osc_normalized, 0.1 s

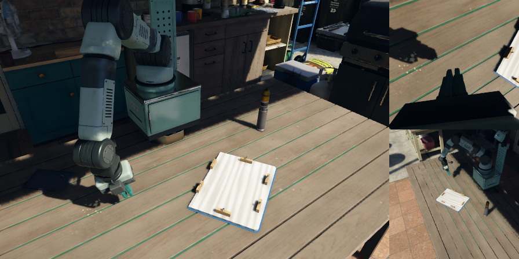R 332 -313 87, -19 31 -93, 29 92 25, 6. Camera 930 -479 697, -69 47 -55, 56 83 1

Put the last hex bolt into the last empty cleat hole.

[-0.115, -0.076, 0.001, -0.018, -0.039, 0.083, 0.83]
